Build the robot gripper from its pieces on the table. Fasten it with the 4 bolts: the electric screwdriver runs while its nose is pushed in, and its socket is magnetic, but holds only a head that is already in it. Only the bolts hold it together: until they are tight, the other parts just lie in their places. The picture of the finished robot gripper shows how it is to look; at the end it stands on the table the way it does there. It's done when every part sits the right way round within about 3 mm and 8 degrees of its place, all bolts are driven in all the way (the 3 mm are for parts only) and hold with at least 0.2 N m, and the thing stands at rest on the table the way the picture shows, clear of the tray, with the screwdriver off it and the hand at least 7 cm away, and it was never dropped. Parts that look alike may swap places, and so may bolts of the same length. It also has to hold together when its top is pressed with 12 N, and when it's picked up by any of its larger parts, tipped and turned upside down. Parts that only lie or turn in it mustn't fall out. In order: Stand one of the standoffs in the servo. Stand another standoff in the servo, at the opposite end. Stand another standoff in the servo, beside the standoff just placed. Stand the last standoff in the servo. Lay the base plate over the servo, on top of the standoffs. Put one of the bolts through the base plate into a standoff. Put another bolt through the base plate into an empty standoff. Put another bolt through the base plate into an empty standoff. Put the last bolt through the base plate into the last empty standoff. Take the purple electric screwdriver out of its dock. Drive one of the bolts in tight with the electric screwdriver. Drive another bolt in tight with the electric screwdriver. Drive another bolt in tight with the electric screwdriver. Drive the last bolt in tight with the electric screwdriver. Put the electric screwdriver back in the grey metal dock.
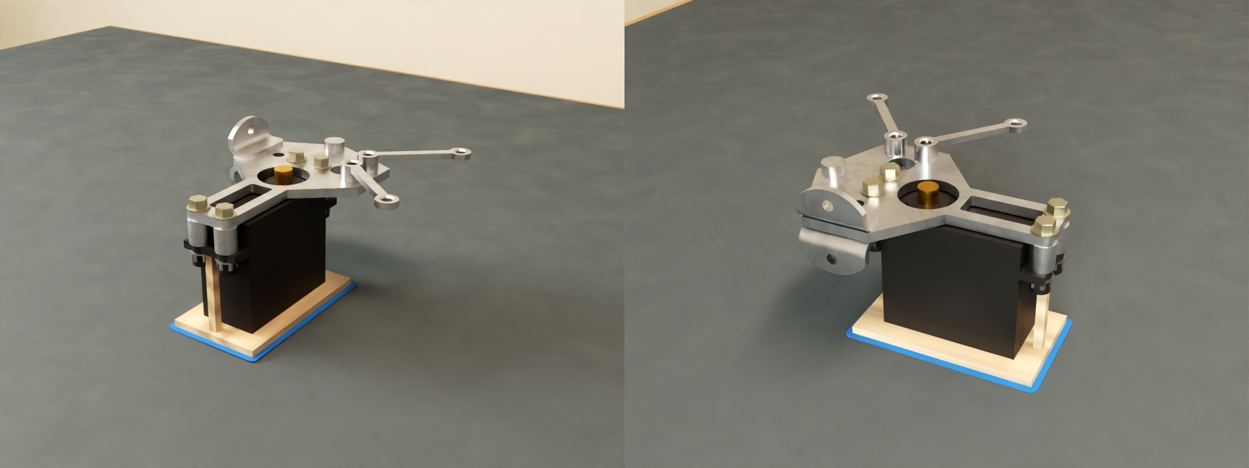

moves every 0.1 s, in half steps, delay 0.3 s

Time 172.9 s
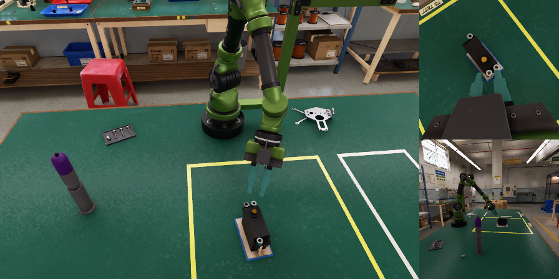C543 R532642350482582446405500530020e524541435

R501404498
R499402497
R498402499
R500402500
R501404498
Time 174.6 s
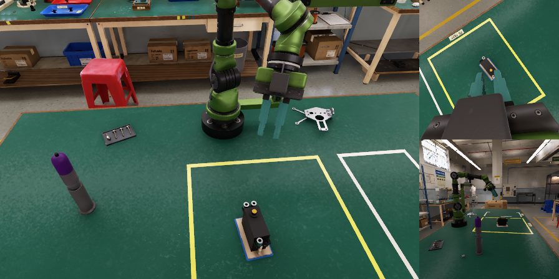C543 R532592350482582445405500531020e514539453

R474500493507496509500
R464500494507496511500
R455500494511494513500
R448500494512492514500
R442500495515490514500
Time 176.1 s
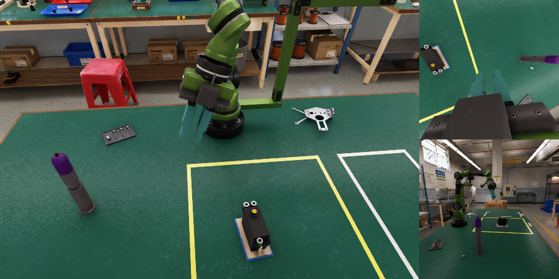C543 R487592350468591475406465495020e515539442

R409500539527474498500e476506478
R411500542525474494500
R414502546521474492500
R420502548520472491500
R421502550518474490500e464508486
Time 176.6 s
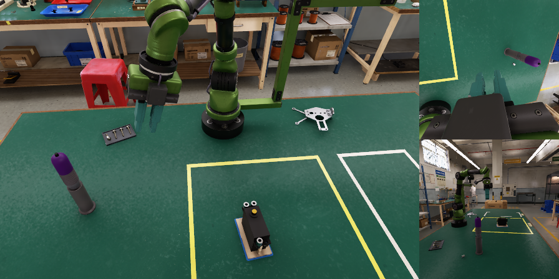C543 R464592358471595491410470468020e511540436

R427502552514474488500
R431502552513474487500
R439500552508474486500
R443502552506474487500
R448502551504476489500e466508505
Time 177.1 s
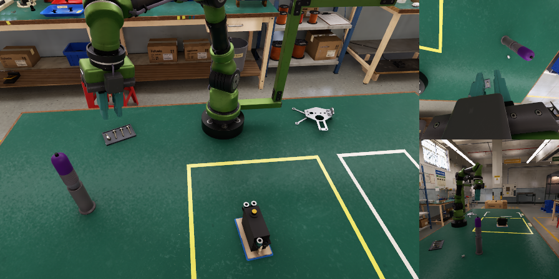C543 R443593371482598501419486444020e502542432

R453500547502478489500
R459500545501480491500
R464500541501482491500
R469500535500484493500
R475500529497488493500
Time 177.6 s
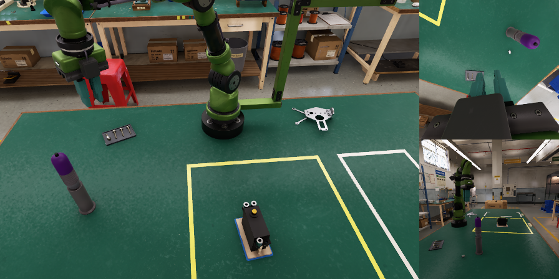C543 R429593384493600502432497427020e494545432

R480500525499490495500
R485500521499492497500
R491500515499494497500
R495500509
hold
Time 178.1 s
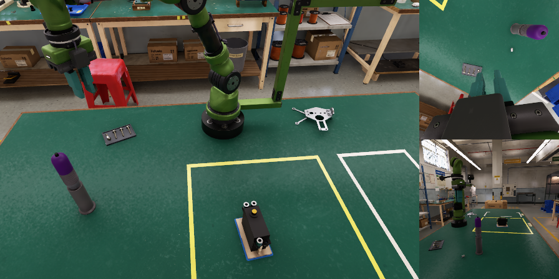C543 R422593393499600501442500419020e488546433

hold
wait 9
R497504498500500500516
R490520494
R479540488e488510481
R468560479
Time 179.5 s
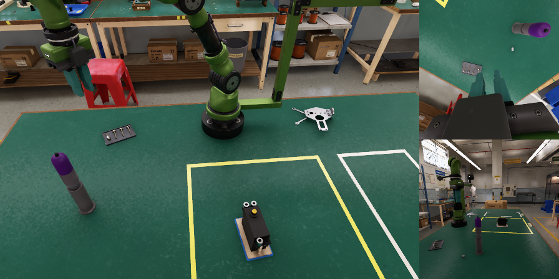C543 R421593394500600501443501418020e487546433

R462576475e471526464
R456584476
R454586475
R455590478e461540467
R458592477
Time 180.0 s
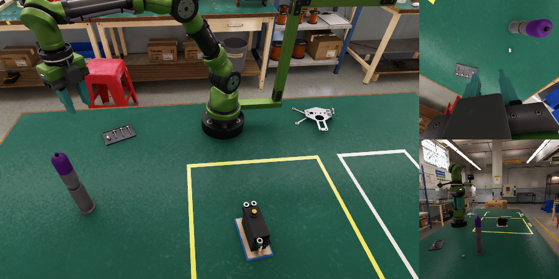C543 R413607389500600501443501418036e480552425

R460592474
R462590475e463550468
R465592477
R468592479
R474592485
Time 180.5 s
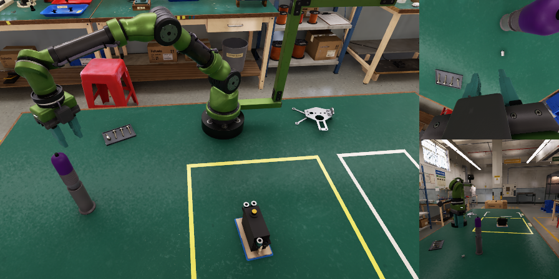C543 R403629383501600501443501418036e471562418

R481584489
R491564492
R497544498
R500522500
hold
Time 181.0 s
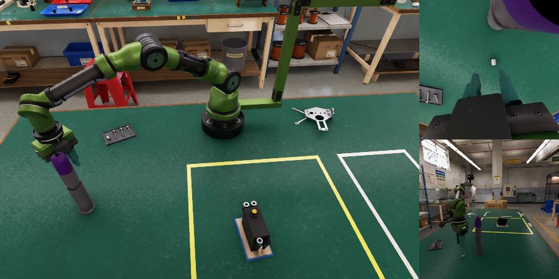C543 R396653379501600501443501418036e463576412

hold
hold
hold
hold
hold
hold
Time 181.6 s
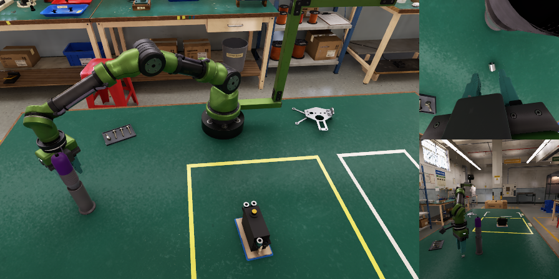C543 R395659378500600501443501418036e461578411

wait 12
R498502499500500500495
R498514496500502500500
R496530491500504500495
R497542489500504500500
R498544492500504500500
R499534495499502502495
R499524497
R500512500
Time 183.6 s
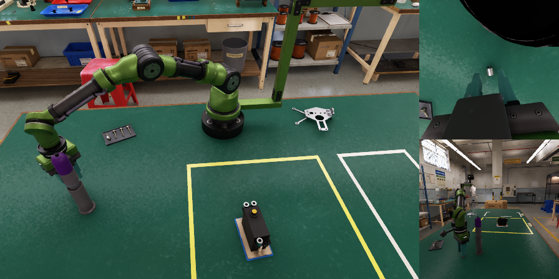C543 R395664377500600501441501419031e460581410

hold
hold
R500500500500500500495
hold
R500500500500500500495
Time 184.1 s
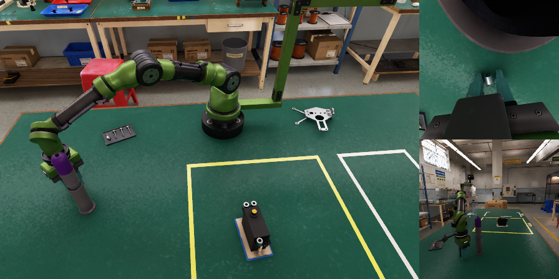C543 R395670376500600500441500420026e459584409

hold
R500500500500500500495
hold
R500500500500500500496
hold
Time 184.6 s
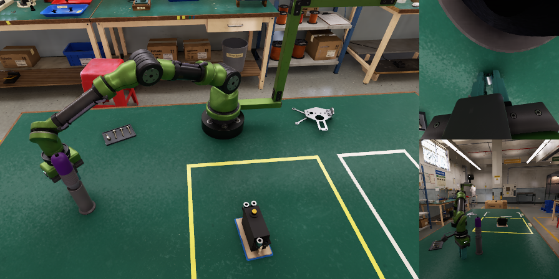C543 R395670376500600500441500420016e459584409

R500500500500500500496
R500500500500500500504
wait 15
R500488500
R500472500
R501446498
R503420495500502500500
R509402493501504498500
R513394494501506498500
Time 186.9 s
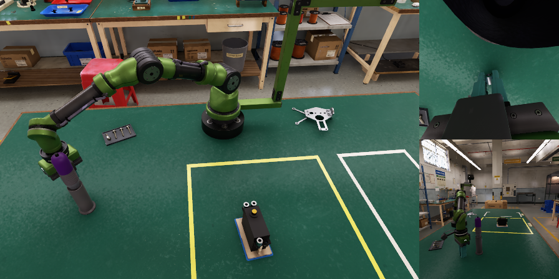C543 R395666376500600500440500420013e460583410

R519392492500508500500
R522392490500510500500
R527394486500512500500
R533394485501516498500
R539398486501518498500
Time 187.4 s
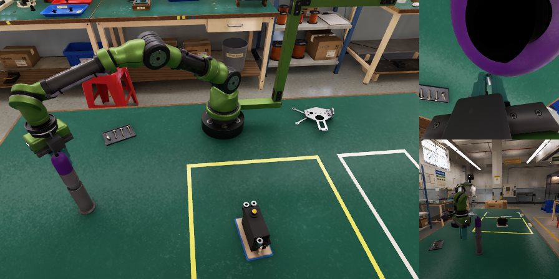C543 R399636374500600500436500424013e466571412

R547404484500520500500
R553410483500524500500
R557416483500528500500
R568428480501532498500
R582442477501538498500
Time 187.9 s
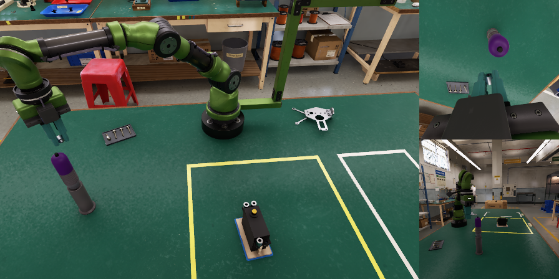C543 R408612370499600500425500434013e472565413

R592470476500542500500e573458502
R598500480500546500500
R594534484501544498500
R583560490501538498500
R570582496500534500500
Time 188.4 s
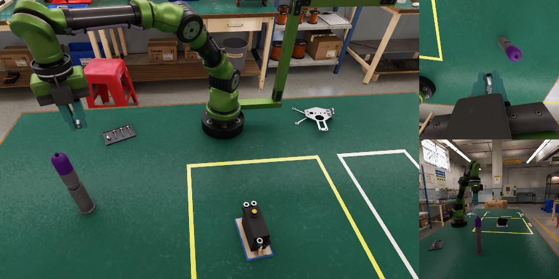C543 R432598365499600500405500467013e491553414

R559594498498528499500
R551600500498524499500
R545602499500522500500
R538602499500518500500
R529604501500516500500
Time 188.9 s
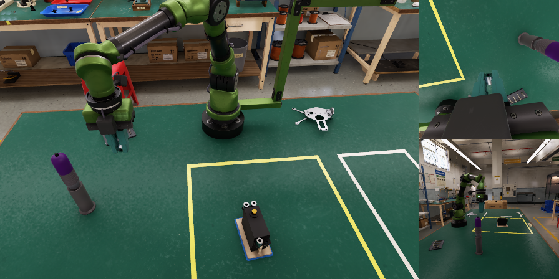C543 R449617363500600500400500494013e502548418

R524604503500512500500
R521604503500510500500
R516602500500508500500
R510602499e491534453
R504588500500502500500
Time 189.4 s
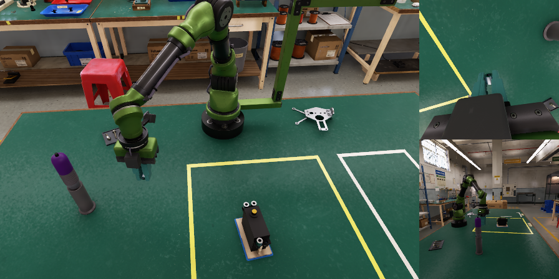C543 R457645364500600500400500509013e504550414

R502564501
R500542500
R500526500
R500514500
hold
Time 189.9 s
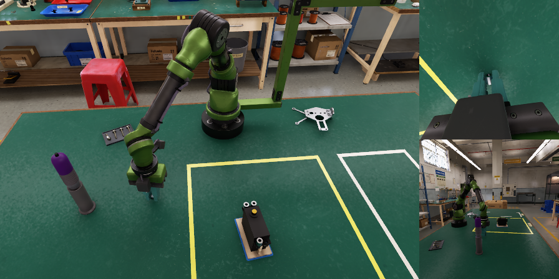C543 R459668364500600501401500512013e501558403

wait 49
R500500500500500500515
hold
hold
hold
hold
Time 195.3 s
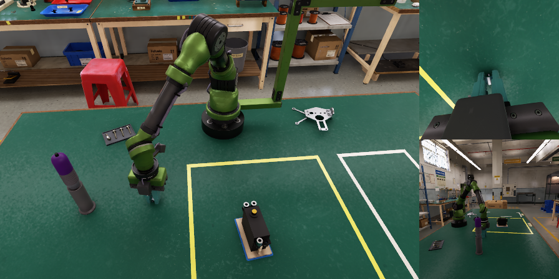C543 R459670364500600501401500512013e501559402

hold
hold
R500494500
R500486500500500500508
R499472497504500500500
R500460493513500498500
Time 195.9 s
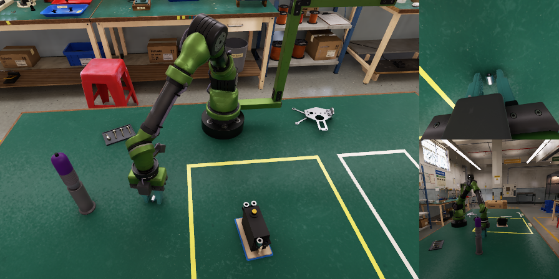C543 R459670364500600501401500512028e501559402

R497458486531500495500
R495464478549500492500
R494474475559500491500e478584428
R495482478558500493500
R497486482555500494500
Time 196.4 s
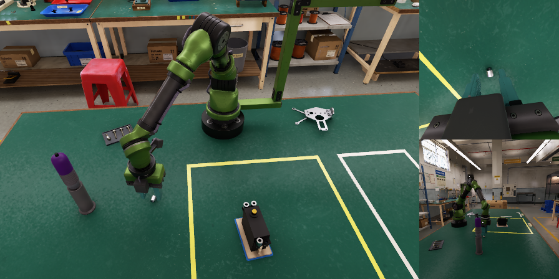C543 R459661361502599516401500512036e502563397

R499490486548500494500
R499496490541500494500
R501502494534500495500
R503516507521502496500
R504524516
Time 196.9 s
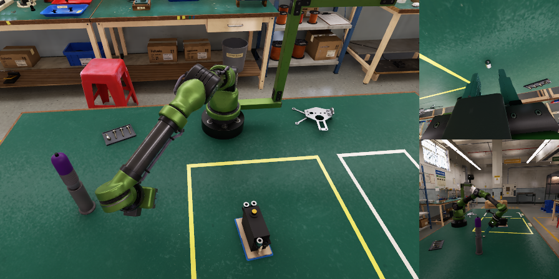C543 R458656356507580560401500512036e495589382

R503516514503500499500
R501506505
hold
hold
hold
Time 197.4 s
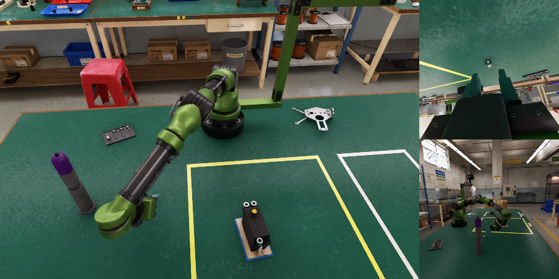C543 R459659358509571570401500513036e493596381

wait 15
R501502503500500500495
R502512513500498500500
R503522523500498500495
R505526526500498500500
R504526524
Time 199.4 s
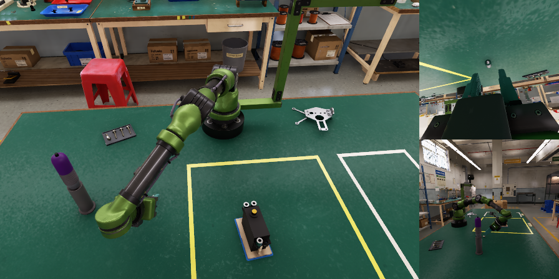C543 R459660359509571570401500512036e494596381

R502520520500500500495
R501514514
hold
R501500503500498500505
hold
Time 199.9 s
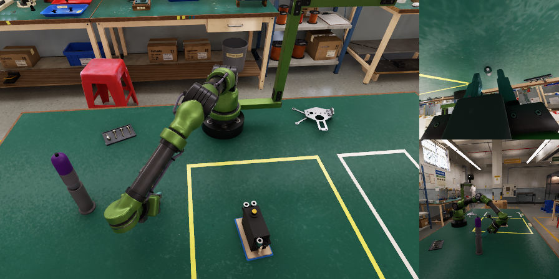C543 R459666365508571570401500511031e496592381

R500500500500500500495
hold
R500500500500500500495
hold
R500500500500500500495
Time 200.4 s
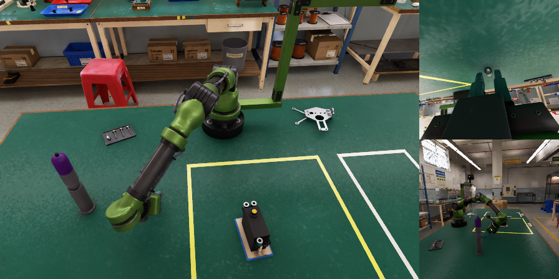C543 R459666365508571570401500511021e496591381

hold
R500500500500500500496
hold
R500500500500500500496
R500500500500500500504
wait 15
R500498500
R498486499
R499472497500502500500
R505450491496506500500
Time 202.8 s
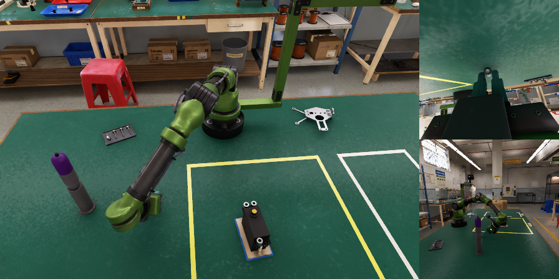C543 R459666365508571570401500511013e496591381

R517436480489514503500
R538434460475530506500
R558444442463544511500
R570454435457550516500
R574462432457554521500
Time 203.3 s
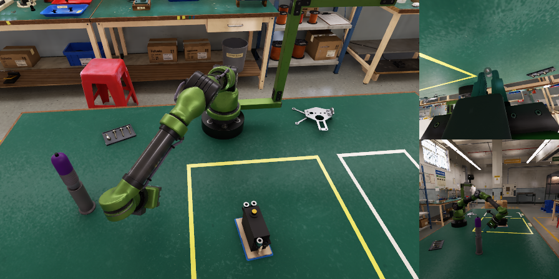C543 R463653361514577562402500522013e498582385

R576470432458554524500
R578474433460554527500
R578476437464556532500
R576478443467556536500
R578478451472554539500e605480540
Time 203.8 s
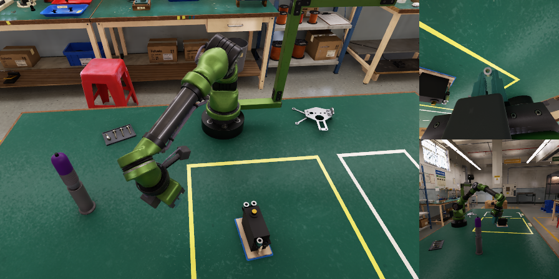C543 R481644345517596524421499561013e509567393

R579480459477554542500
R582484465480556544500
R586488470484556546500
R589488477490554548500
R590490482494554548500
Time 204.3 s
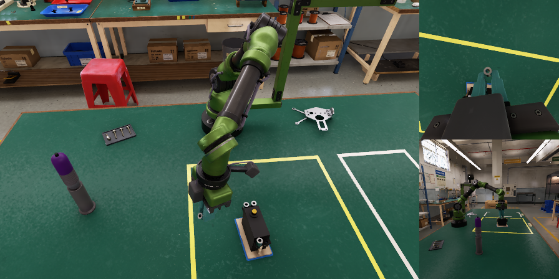C543 R502639332486599495460499592013e535559403

R589494488498552546500
R586502493502550543500
R572514497506542536500
R557524499506534529500
R542532500506526520500
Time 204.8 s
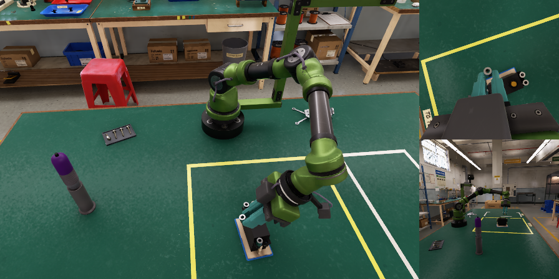C543 R526636327445584505509500600013e561578402

R523538500504514509500
R507536500
R500520500501502498500
hold
R498500499500500500500
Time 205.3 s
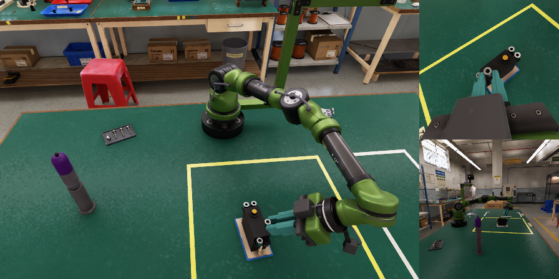C543 R538643327433570522532501595013e559601390

hold
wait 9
R502502501
R502514501
R502526501
R499526502
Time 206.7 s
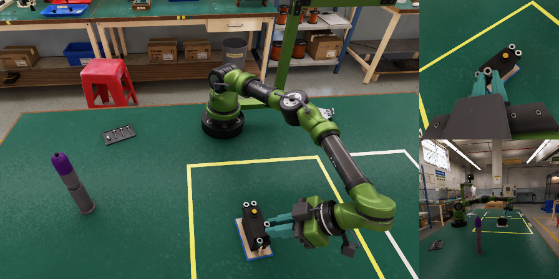C543 R537645327433571522532500595013e559602390

R499520502
R500512500
R500506500
hold
hold
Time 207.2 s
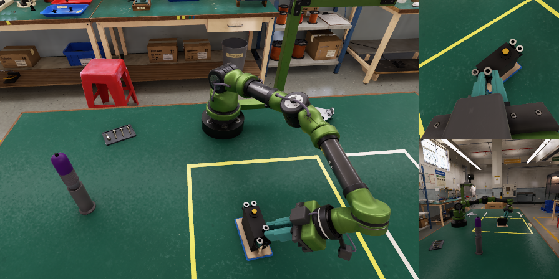C543 R538650327433570522532501595013e560604390

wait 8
R499502502501500498514
R499502502501500498507
hold
hold
hold
R499502502500502500500
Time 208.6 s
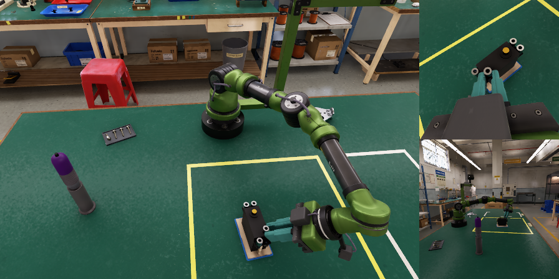C543 R538650327433571522531500595013e560604390

hold
R498492499
R498482499
R498468499
R499458502
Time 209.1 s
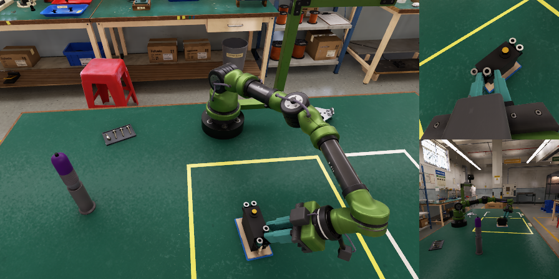C543 R538650327433571523532500595020e560604390

R499458502
R500466500
R498480499
hold
hold
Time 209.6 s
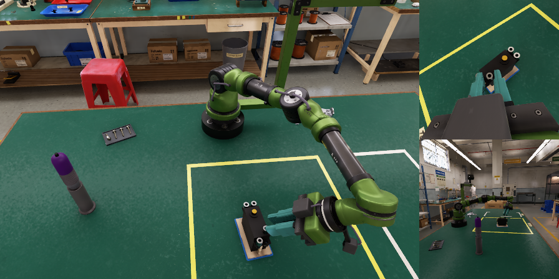C543 R537640327433571522532500595020e558600390

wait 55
R500498500501494498514
R498496496499482495500
R497496493496468488516
R497494489495452481500e545434565
R500494488498442476500
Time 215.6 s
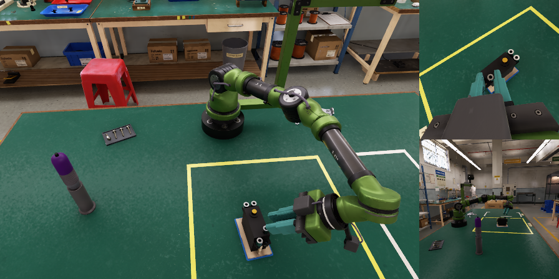C543 R537639327433571522531500595020e559599390

R500492488501436475500
R499494490503434476500
R501492491506434475500
R501492491509436477500
R500492493511436478500
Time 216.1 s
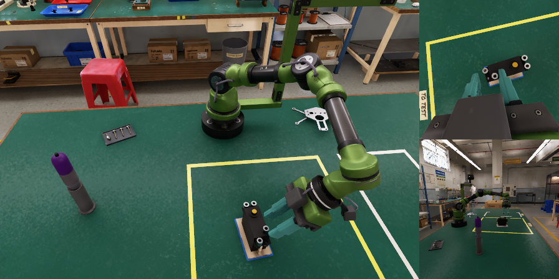C543 R537638325444582493487499599036e567582406

R500492496515436479500
R501492498517436480500
R500494500519436484500
R501494503521434485500
R498492503523434488500
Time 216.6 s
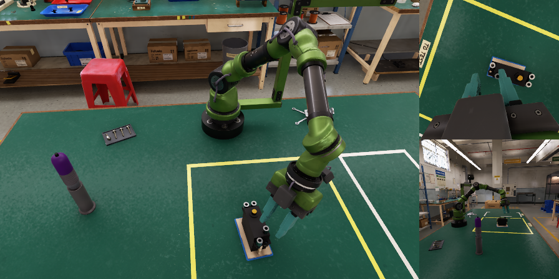C543 R537636323473593476433499574036e554563412

R497494505524436491500
R497496505525438494500
R495500504523442497500
R496506502517454499500
R497518501510474499500
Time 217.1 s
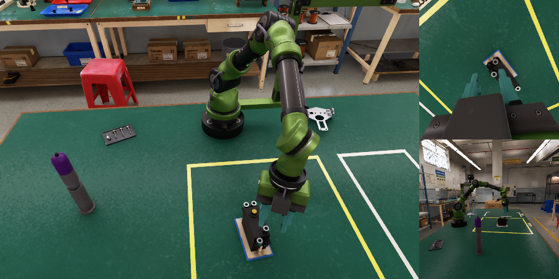C543 R537634324498599489402500518036e538559405

R500524500
R502516501
R500504500
hold
hold
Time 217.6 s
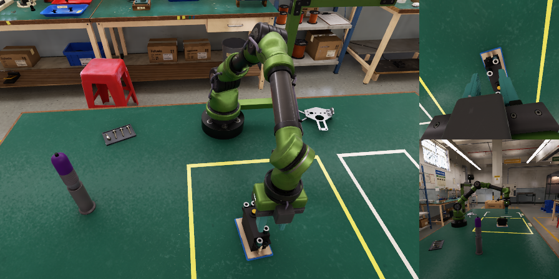C543 R536637324500600500400500491036e535563400

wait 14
R500506500500500500495
R502520501
R502534501502500501495
R502540501
R500538500
